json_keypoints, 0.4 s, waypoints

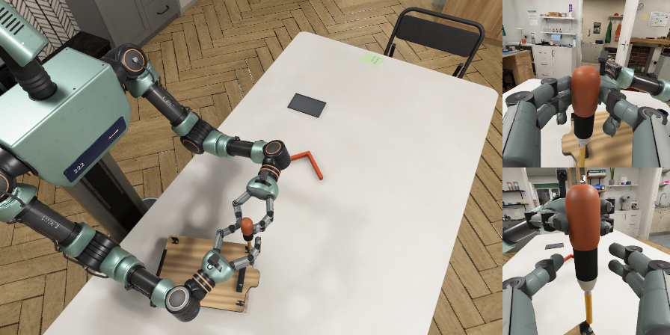R 606 22 235, 19 98 1, 98 -19 -1, 55, tips 0 -37 146, 12 35 147, -12 36 147. L 605 35 281, 15 -99 -1, -99 -15 1, 27, tips 0 22 144, 12 -23 146, -12 -23 146. Base. Camera 833 -250 1088, -32 46 -83, 86 51 -5
{"right": {"points": [583.1, -95.8, 233.5, 569.2, 29.1, 234.9, 642.9, 14.8, 234.3], "thumb": [0.0, -36.6, 145.7], "index": [11.5, 35.4, 146.8], "middle": [-11.5, 35.6, 146.6]}, "left": {"points": [587.1, 153.5, 282.6, 581.8, 31.3, 281.4, 628.6, 38.5, 281.2], "thumb": [0.0, 21.6, 144.1], "index": [11.5, -22.9, 146.3], "middle": [-11.5, -22.7, 146.1]}, "base": [0.0, 0.0, 0.000]}

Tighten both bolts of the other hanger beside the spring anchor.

{"right": {"points": [583.1, -95.8, 231.5, 572.2, 28.5, 232.9, 639.9, 15.3, 232.4], "thumb": [0.0, -31.6, 145.7], "index": [11.5, 30.4, 146.8], "middle": [-11.5, 30.6, 146.6]}, "left": {"points": [587.1, 153.5, 280.5, 589.3, 32.5, 279.4, 621.1, 37.3, 279.2], "thumb": [0.0, -7.4, 131.0], "index": [11.5, 4.0, 135.3], "middle": [-11.5, 4.2, 134.2]}, "base": [0.1, -0.1, 0.000]}
